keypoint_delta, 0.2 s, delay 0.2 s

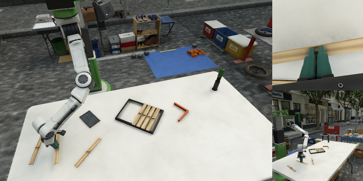R -539 966 535, 0 100 -1, 28 -1 -96, 7. Base. Camera 1032, -2 68 73, 100 3 0

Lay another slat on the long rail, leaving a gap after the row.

R574483558494500492504500512 B500500500
